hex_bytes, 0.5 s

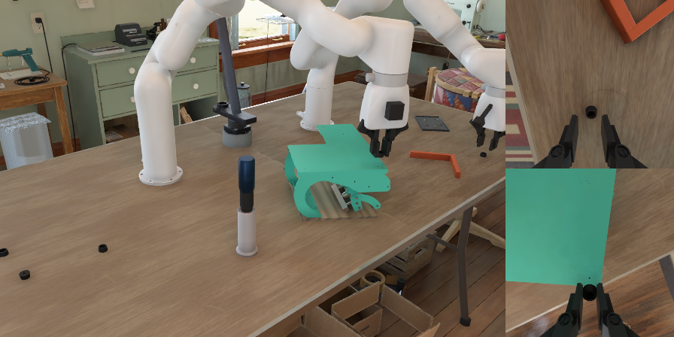R 302 430 1020, 0 100 0, 99 0 17, 18. L 742 562 1374, 0 100 0, -64 0 77, 31. Camera 616, 0 43 90, 100 0 0

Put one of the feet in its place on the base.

8127F68E0800800800DC4800800800800800800A5E
